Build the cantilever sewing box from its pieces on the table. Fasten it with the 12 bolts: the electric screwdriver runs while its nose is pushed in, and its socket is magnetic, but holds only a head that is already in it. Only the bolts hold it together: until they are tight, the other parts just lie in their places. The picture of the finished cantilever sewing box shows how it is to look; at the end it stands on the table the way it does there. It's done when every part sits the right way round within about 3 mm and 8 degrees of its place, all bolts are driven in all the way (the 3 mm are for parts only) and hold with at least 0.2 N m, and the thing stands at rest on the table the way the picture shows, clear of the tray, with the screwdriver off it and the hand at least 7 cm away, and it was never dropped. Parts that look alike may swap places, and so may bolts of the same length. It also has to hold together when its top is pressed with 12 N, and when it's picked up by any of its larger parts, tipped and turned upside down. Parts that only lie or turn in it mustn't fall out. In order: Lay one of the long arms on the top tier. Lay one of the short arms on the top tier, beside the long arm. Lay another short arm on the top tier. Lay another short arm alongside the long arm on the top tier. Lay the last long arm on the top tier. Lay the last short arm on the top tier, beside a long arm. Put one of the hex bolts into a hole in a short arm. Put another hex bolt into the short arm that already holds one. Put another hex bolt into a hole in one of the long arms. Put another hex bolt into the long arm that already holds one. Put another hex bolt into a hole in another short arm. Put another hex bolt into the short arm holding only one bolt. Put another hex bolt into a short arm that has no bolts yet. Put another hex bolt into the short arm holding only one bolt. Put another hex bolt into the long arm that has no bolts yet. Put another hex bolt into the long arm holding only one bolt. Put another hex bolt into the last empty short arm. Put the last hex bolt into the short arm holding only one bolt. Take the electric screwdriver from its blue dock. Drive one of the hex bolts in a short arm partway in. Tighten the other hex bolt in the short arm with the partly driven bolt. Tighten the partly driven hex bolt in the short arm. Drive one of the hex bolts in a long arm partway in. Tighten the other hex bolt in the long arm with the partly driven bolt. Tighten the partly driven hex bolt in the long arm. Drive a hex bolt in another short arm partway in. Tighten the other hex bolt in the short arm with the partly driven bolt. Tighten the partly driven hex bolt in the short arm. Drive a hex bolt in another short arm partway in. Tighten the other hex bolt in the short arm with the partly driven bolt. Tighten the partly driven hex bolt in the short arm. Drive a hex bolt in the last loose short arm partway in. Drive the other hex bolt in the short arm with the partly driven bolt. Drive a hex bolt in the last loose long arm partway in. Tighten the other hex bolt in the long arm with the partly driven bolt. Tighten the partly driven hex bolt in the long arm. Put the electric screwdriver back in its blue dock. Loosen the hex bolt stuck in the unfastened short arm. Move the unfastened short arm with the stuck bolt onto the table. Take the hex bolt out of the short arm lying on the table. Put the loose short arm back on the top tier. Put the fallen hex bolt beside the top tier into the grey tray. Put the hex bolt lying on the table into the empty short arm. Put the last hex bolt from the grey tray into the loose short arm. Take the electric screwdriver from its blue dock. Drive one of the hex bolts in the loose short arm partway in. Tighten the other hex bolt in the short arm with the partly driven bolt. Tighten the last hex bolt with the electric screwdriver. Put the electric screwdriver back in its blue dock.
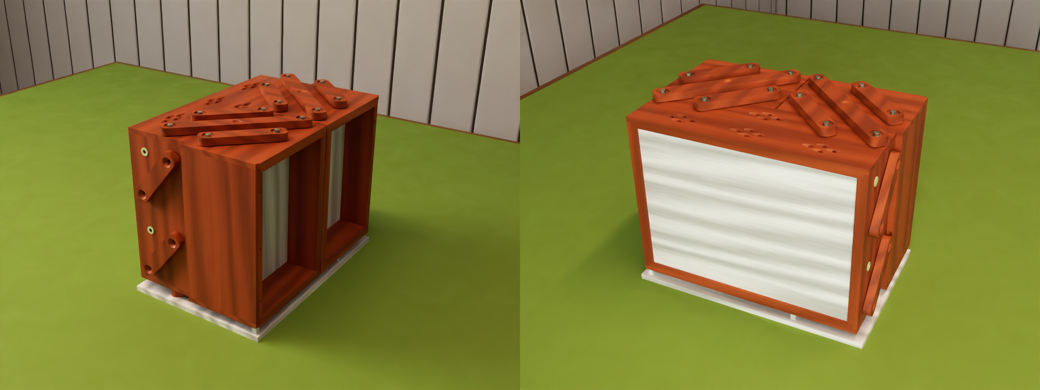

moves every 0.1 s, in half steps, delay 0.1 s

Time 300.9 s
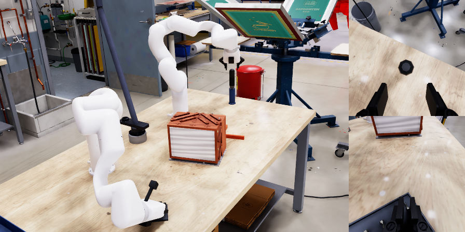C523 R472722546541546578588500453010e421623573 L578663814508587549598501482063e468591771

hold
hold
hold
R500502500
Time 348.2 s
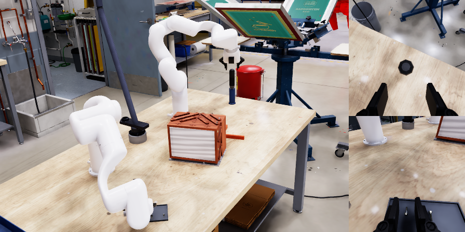C523 R451718545490546588599500512026e418631567 L578663814508587549598501482063e468591771

R498510502500508500500
R498510500500508500500
R498510498500508500500
R500510500500506500500
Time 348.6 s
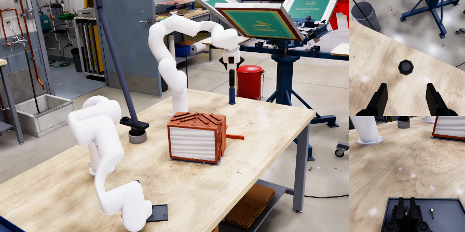C523 R450720546495546588600500506010e417631567 L578663814508587549598501482063e468591771

R500512502
R500510500500502500500
R500506498
R500504498
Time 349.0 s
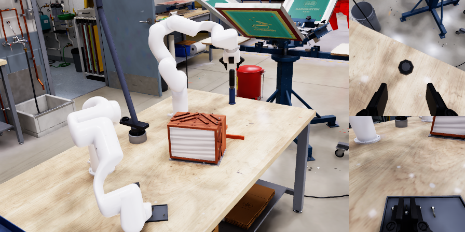C523 R450722546497546589600500503010e416632566 L578663814508587549598501482063e468591771

R500504500
R500500500500500500490
hold
hold
hold
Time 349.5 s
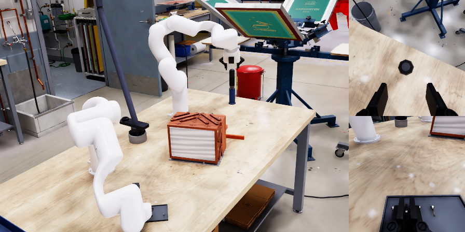C523 R450722546497546589600500503007e416632566 L578663814508587549598501482063e468591771

hold
hold
hold
hold
